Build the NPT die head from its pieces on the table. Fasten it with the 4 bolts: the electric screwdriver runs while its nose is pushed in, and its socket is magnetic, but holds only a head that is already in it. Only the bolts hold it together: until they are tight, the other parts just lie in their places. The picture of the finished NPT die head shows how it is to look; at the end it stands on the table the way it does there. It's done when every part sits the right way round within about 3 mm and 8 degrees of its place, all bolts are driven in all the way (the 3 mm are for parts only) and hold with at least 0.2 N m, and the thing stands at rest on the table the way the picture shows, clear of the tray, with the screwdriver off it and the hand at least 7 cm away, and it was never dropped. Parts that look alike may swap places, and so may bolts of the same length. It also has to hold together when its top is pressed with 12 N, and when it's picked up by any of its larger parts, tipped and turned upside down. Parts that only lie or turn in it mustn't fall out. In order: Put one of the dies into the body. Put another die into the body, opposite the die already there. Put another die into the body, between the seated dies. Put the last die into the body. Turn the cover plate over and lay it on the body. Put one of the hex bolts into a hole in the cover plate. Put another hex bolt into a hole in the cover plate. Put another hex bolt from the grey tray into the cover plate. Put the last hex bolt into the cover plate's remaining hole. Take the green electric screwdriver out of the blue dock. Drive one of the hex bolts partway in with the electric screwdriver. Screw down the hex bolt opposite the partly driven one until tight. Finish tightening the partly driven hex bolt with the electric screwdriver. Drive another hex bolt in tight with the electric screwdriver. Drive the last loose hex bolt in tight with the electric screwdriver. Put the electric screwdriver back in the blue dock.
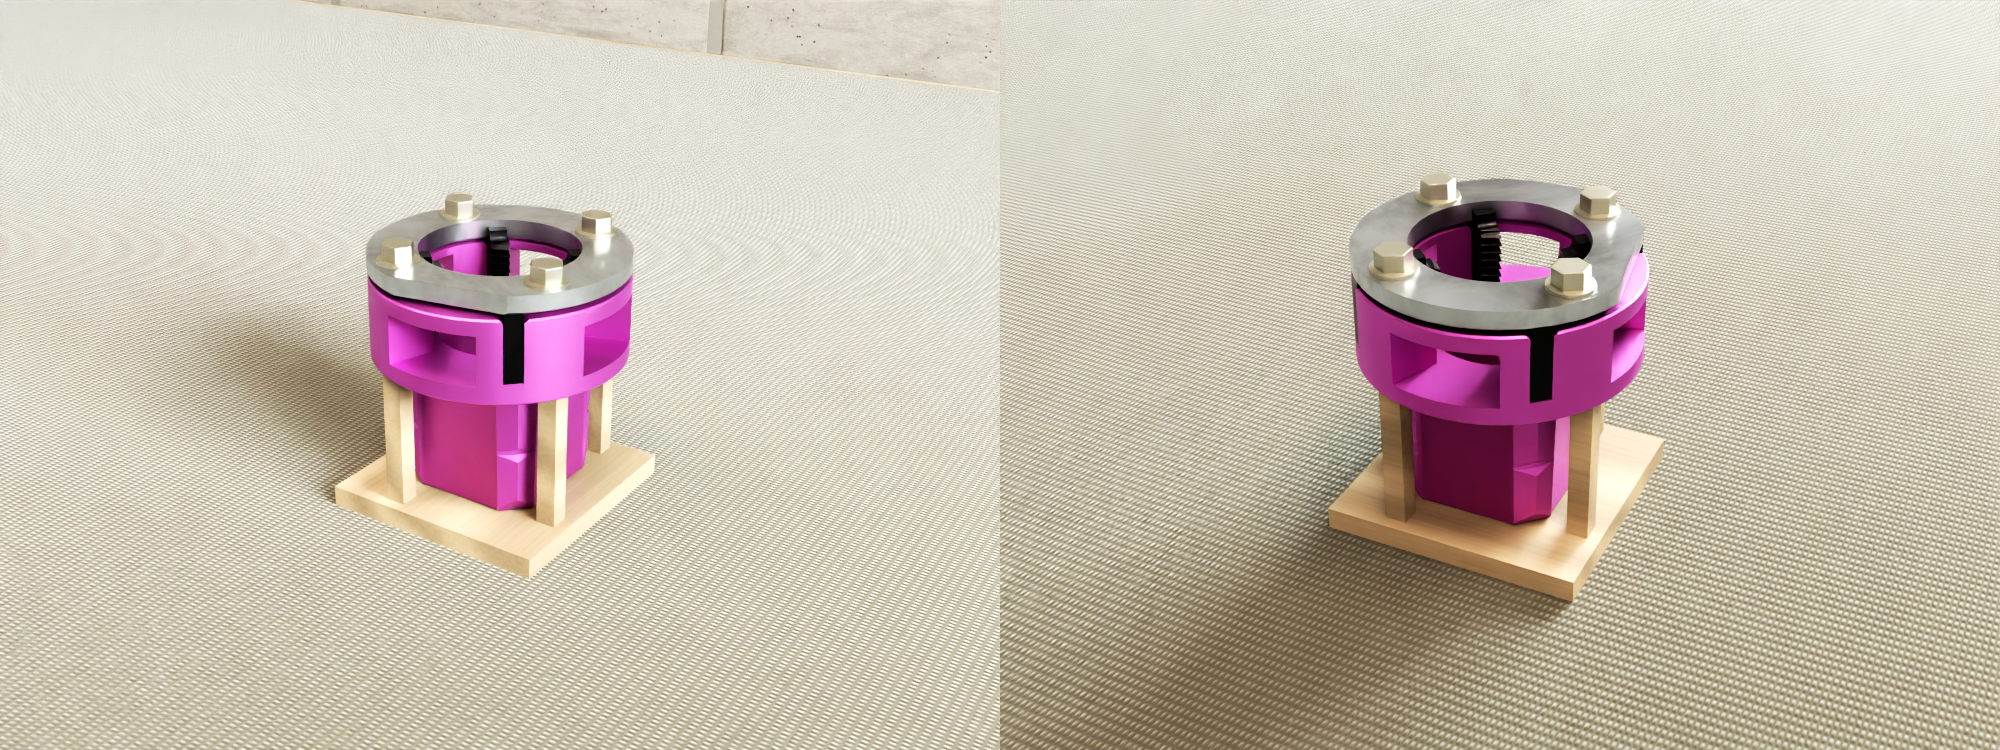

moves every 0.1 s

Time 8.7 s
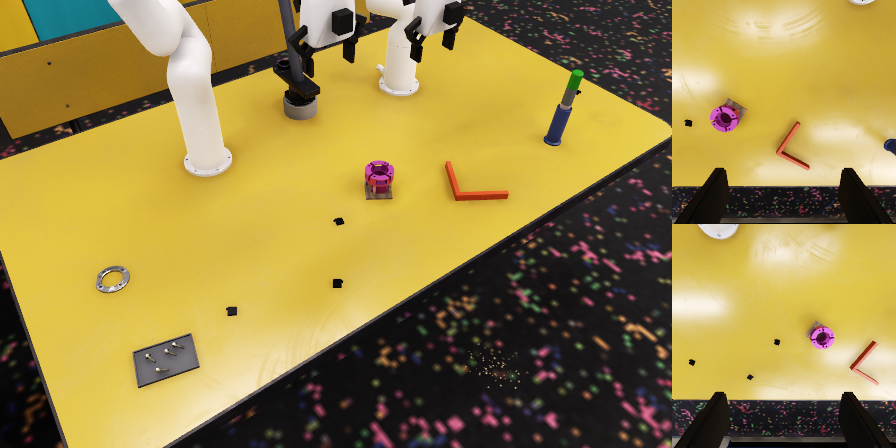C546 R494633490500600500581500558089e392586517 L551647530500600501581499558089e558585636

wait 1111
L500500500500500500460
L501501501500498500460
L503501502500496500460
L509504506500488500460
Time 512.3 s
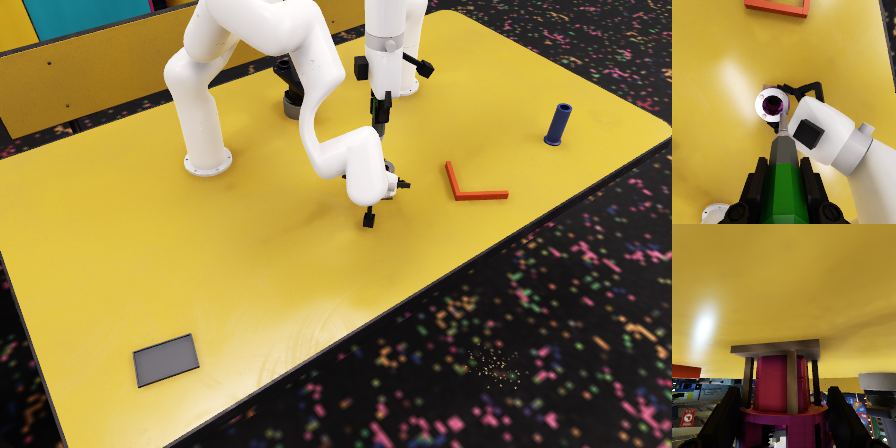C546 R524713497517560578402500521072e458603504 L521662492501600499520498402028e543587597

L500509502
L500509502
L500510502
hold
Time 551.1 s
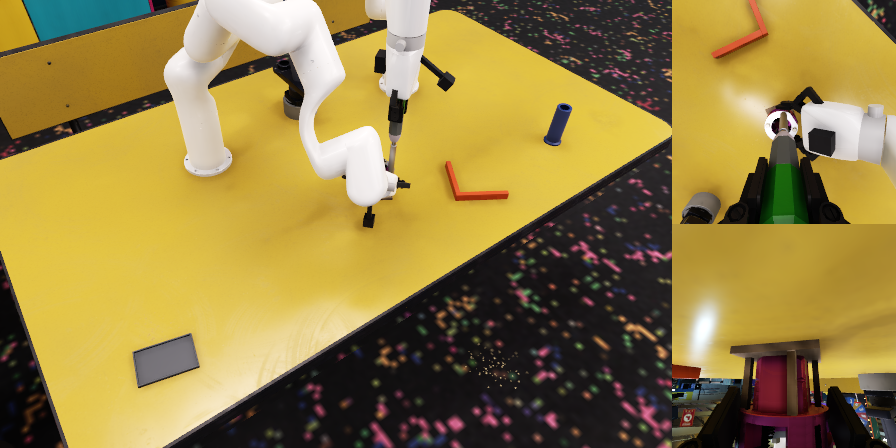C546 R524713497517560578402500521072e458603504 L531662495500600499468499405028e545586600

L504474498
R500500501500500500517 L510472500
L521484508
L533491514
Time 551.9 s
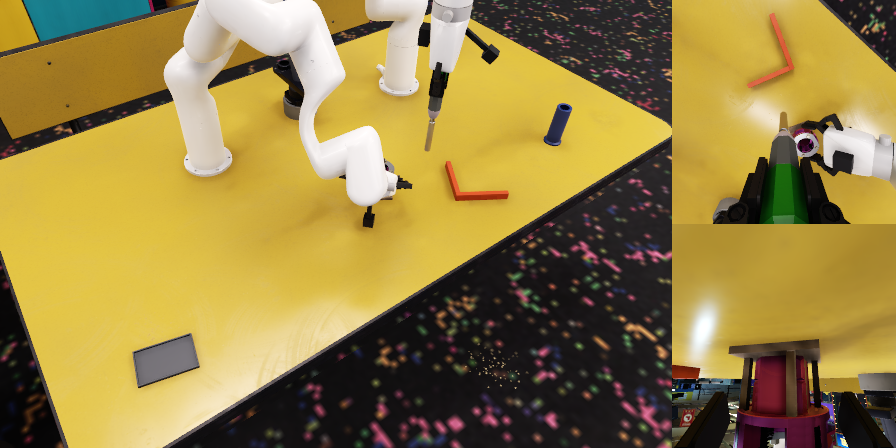C546 R524713497517560578402500521089e458603504 L555652505500600499468499405028e546583611

R500499499 L549496524
R500498497 L549496524
R498493491 L547497523
R497487483 L546497523
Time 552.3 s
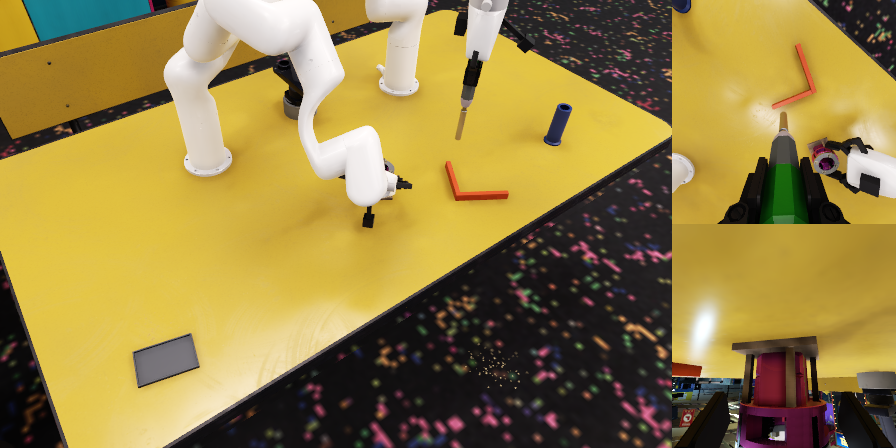C546 R523712496517560578402500521089e458603504 L572651514500600499468499405028e547583618

R495479473 L547496523
R492474466 L547496523
R491469460 L548497523
R491468458 L549497523
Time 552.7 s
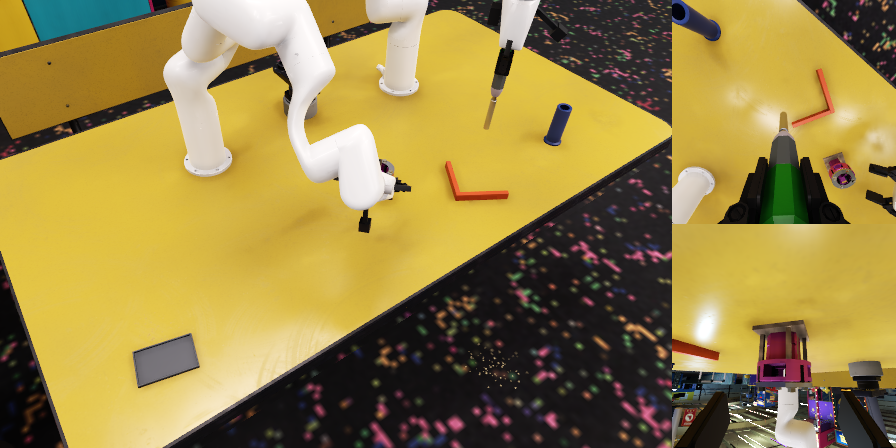C546 R520700481517561577402500521089e455601500 L594650524499600499468499405028e548583621

R492469461 L550497524500500499500
R492473465501500501500 L548496524
R494479472 L547497523
R496486481 L548497523
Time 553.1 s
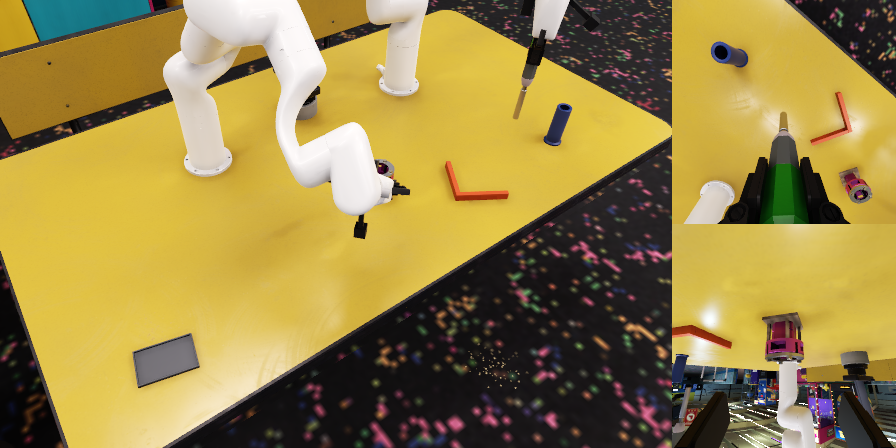C546 R518690467517561578402500522089e453602495 L614649534500600499468499405028e549583621

R498493492 L548497523
R499498497 L547496523
L547497523
L549497524
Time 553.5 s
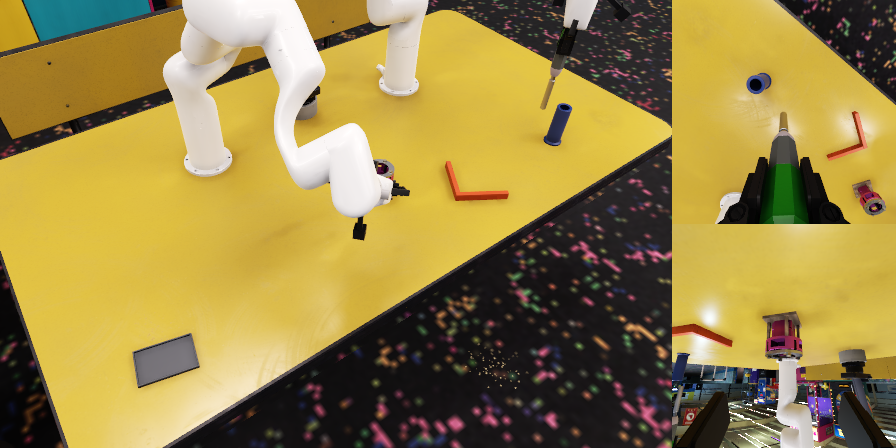C546 R517689466517561578402500521089e453603494 L631648542500600499468499405028e553583616

L544499522
L539500518
L531508515
L520516510
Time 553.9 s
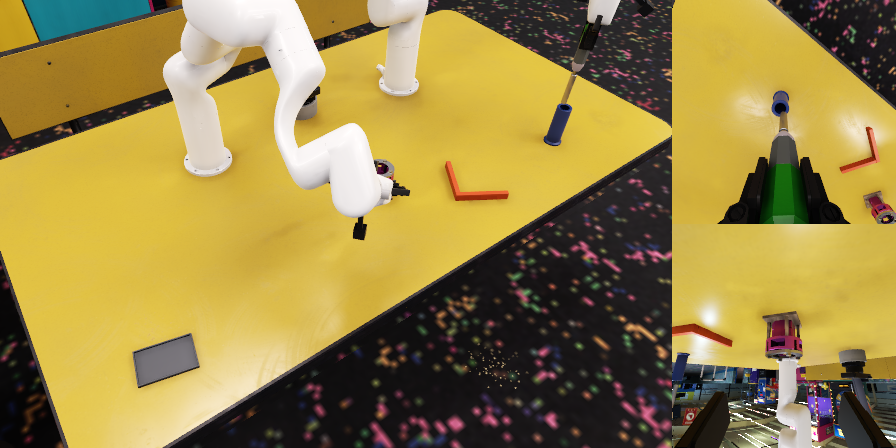C546 R517689466517560578402500521089e453603494 L647649551500600499468499405028e559585611

L509527504
L503536501
L500542501
L499541500
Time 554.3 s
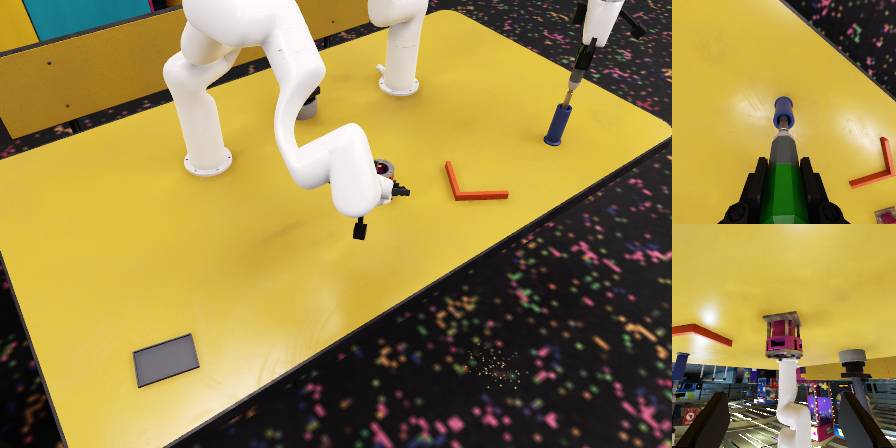C546 R517689466517560578402500521089e453603494 L650665552500600499468499405028e560585609

L500535500
L499528499
L499518499
L499509500
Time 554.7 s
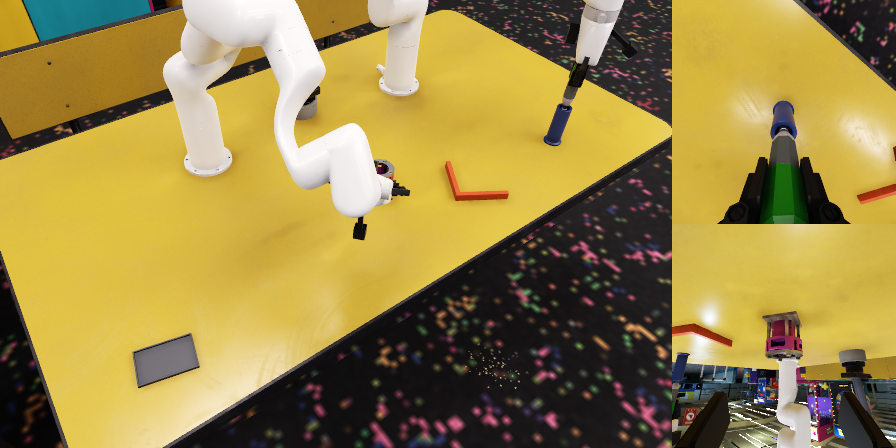C546 R517689466517560578402500521089e453603494 L649675552500600499468499405028e562586607

L500503500
hold
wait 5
L500500500
L500501500
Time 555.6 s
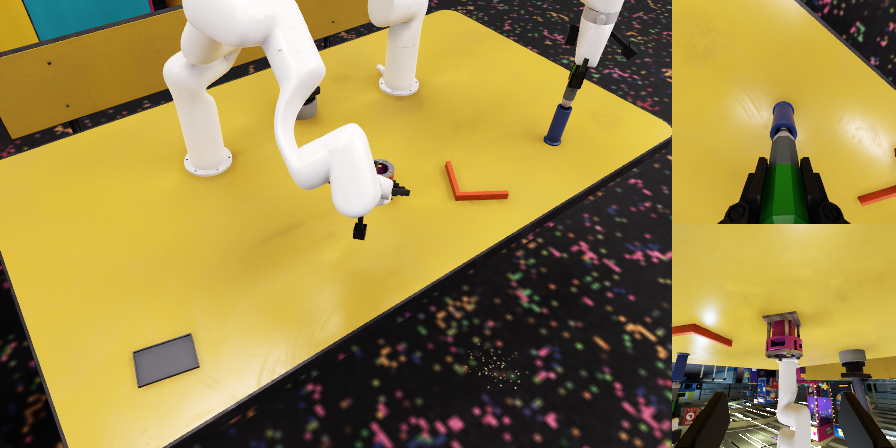C546 R517689466517560578402500521089e453603494 L650676552500600499468499405028e562586607

L500502500
L500503500
L500504500
L500505500
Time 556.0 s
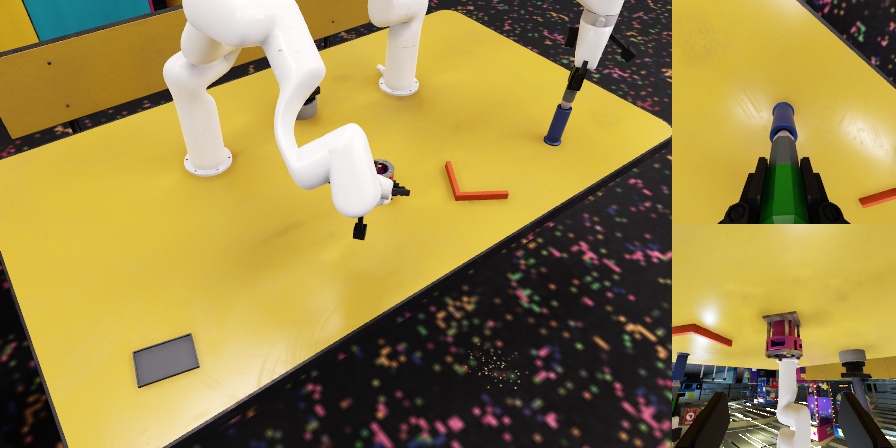C546 R517689466517560578402500521089e453603494 L650677552500600499468499405028e562586606

L500505500
L500505500
L500505500
L500504500
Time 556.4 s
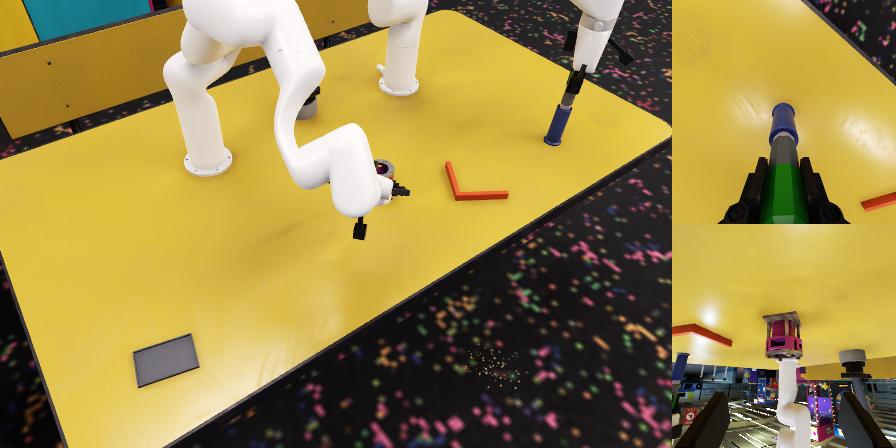C546 R517689466517560578402500521089e453603494 L650679552500600499468499405028e562586605

L500504500
L500499500
hold
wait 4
L500500500500500500522
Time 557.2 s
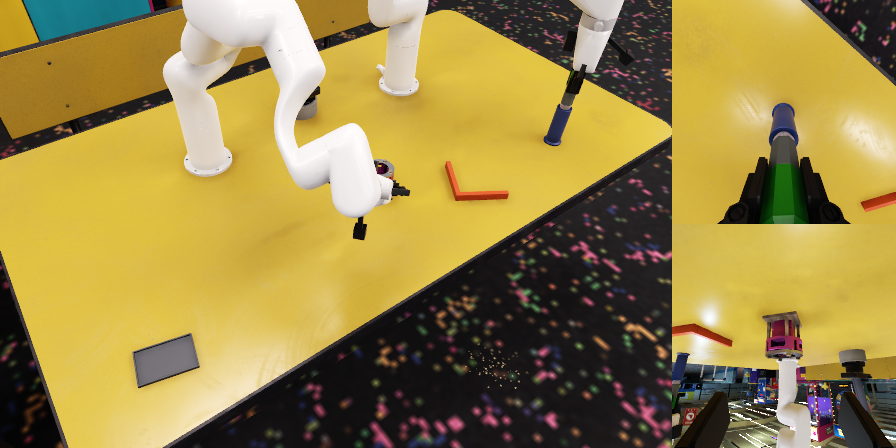C546 R517689466517560578402500521089e453603494 L650679552500600499468499405028e562586605

hold
hold
hold
hold
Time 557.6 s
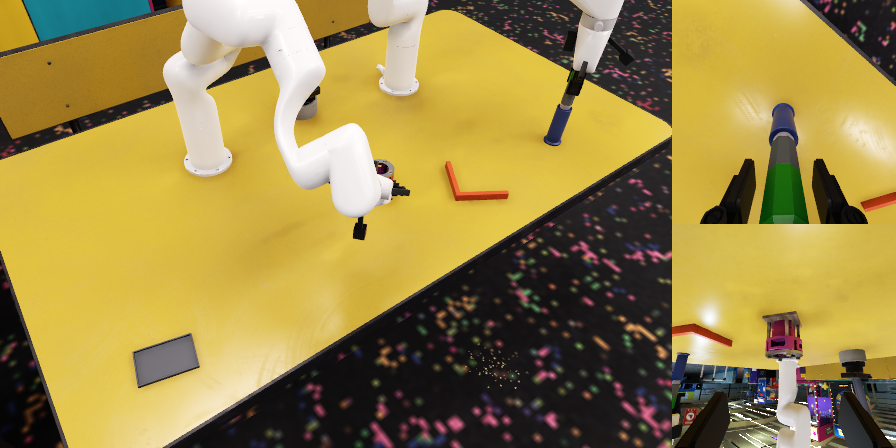C546 R517689466517560578402500521089e453603494 L650679552500600499468499405050e562586605

hold
L500500500
L500497500
L500492500
L500479500
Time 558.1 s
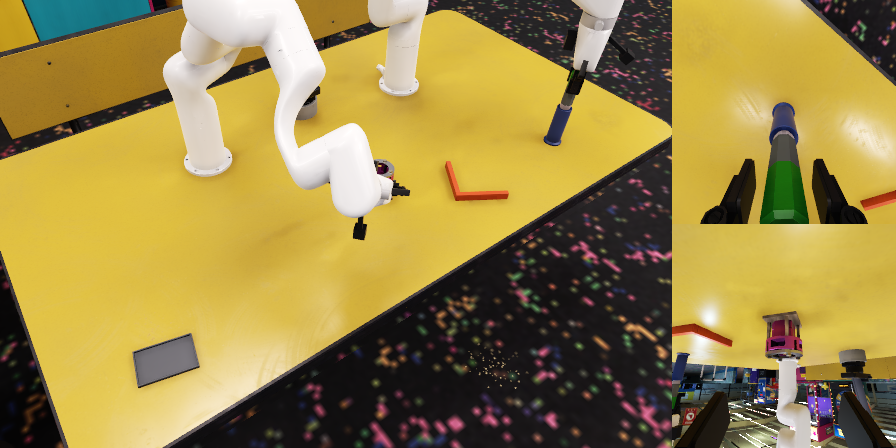C546 R517689466517560578402500521089e453603494 L650678552500600499468499405050e562586606

L500469500
L501462500
L500465501
L500474501
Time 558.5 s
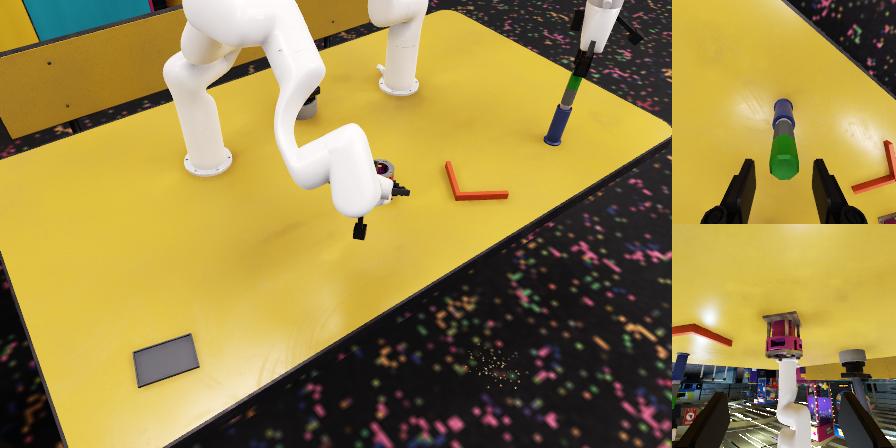C546 R517689466517560578402500521089e453603494 L650665552500600499468499405050e560585609

L499486500
L499495500
hold
hold
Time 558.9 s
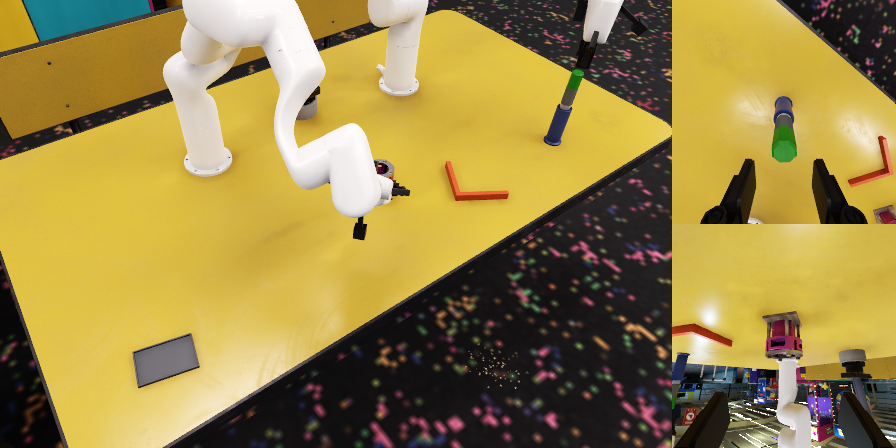C546 R517689466517560578402500521089e453603494 L649661552500600499468499405050e560585610

L500501500
hold
hold
hold
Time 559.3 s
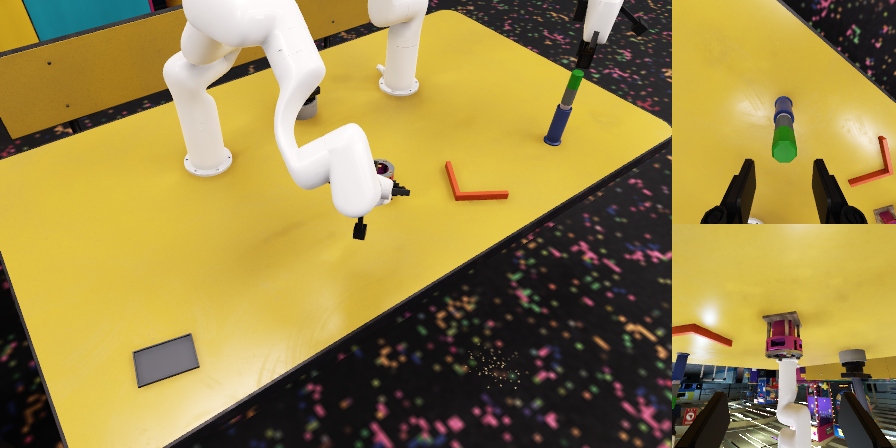C546 R517689466517560578402500521089e453603494 L649661552500600499468499405050e560585609

hold
hold
hold
hold
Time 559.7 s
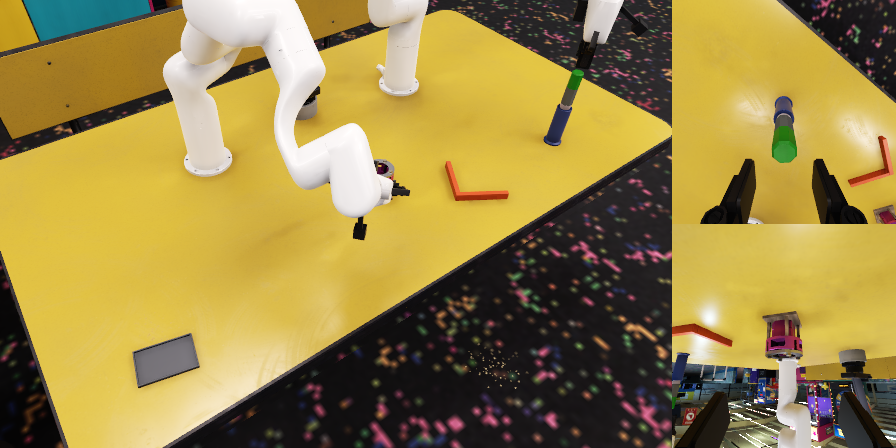C546 R517689466517560578402500521089e453603494 L649661552500600499468499405050e560585609

done
